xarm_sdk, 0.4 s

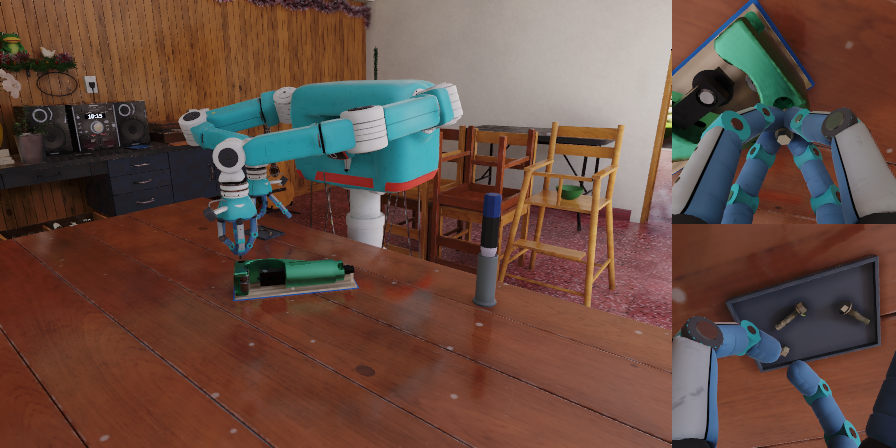R 270 -210 807, 0 0 -100, 91 41 0, 11, tips 0 -12 111, 96 0 109, 0 12 111, -95 0 110. L 567 55 852, 0 0 -100, 85 -53 0, 2, tips 0 8 123, 7 0 123, 0 -7 123, -8 0 123. Base. Camera 1192 843 1216, -74 -60 -30, -63 78 -2
right.set_servo_cartesian([269.8, -209.9, 807.5, 179.8, 0.0, 114.4])
right.set_gripper_position(77)
right.move_thumb(0.0, -12.3, 111.0)
right.move_index(96.0, 0.0, 108.6)
right.move_middle(0.0, 12.5, 111.2)
right.move_ring(-95.2, 0.0, 109.5)
left.set_servo_cartesian([566.8, 55.1, 851.6, -179.8, 0.0, 58.0])
left.set_gripper_position(11)
left.move_thumb(0.0, 7.8, 122.7)
left.move_index(6.8, 0.0, 122.8)
left.move_middle(0.0, -7.3, 123.3)
left.move_ring(-7.9, 0.0, 122.6)
base.move(0.0, 0.0, 0.0)

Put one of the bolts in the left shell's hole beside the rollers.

right.set_gripper_position(78)
right.move_thumb(0.0, -11.8, 110.5)
right.move_index(95.3, 0.0, 109.4)
right.move_middle(0.0, 12.3, 110.8)
right.move_ring(-97.0, 0.0, 108.6)
left.set_servo_cartesian([566.5, 57.8, 846.5, -179.8, 0.0, 58.1])
left.set_gripper_position(0)
left.move_thumb(0.0, 4.2, 121.2)
left.move_index(1.8, 1.0, 120.1)
left.move_middle(0.0, -3.2, 121.3)
left.move_ring(-3.0, 1.0, 119.8)
